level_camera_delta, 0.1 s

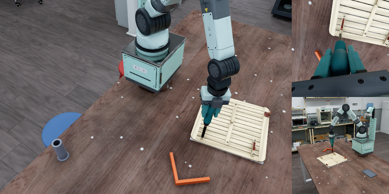R 240 710 579, 0 100 0, 100 0 0, 34. Camera 903, 0 73 68, 100 0 0

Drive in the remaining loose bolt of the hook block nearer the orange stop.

R500498500500500500466
